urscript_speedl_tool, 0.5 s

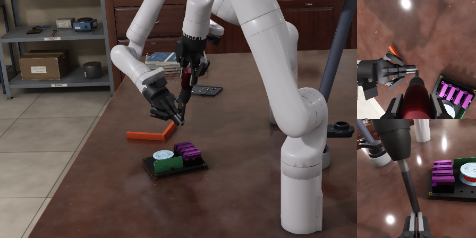R -47 685 1754, 55 52 -66, -83 21 -52, 1. L -3 522 1690, -18 95 26, 59 31 -74, 38. Camera 1524, -2 36 93, 100 7 0

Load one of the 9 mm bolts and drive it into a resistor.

speedl(in_tool([0.005, 0.004, -0.001, -0.09, 0.00, -0.37]), a=5) # right
rq_move(255) # right
speedl(in_tool([0.000, 0.001, 0.000, 0.00, 0.00, 0.70]), a=5) # left
rq_move(172) # left
